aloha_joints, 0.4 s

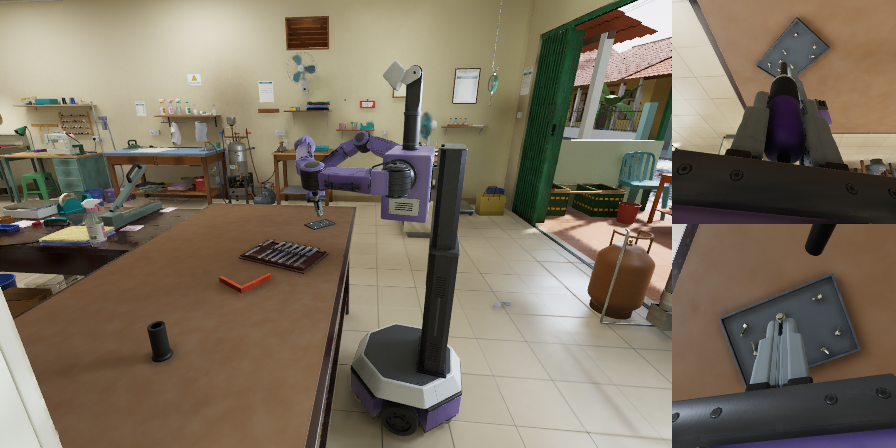R joints 112 28 26 71 5 -82 70, 526 -246 62, -34 35 -87, 70 71 1, 2. L joints 89 6 104 74 -55 -99 4, 511 -127 246, -1 -39 -92, 100 -7 2, 30. Torso joints 706. Base. Camera -65 1325 581, 29 -90 -33, -95 -30 0
[1.550, 0.099, 1.823, 1.290, -0.968, -1.724, 0.062, 0.32, 1.949, 0.494, 0.454, 1.241, 0.088, -1.434, 1.228, 0.02, 0.706, 0.000, 0.000, 0.000]

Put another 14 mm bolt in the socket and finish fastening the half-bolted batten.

[1.527, 0.003, 1.826, 1.184, -1.037, -1.657, 0.021, 0.00, 1.999, 0.714, 0.420, 1.402, 0.275, -1.187, 1.401, 0.00, 0.702, 0.000, 0.000, 0.000]
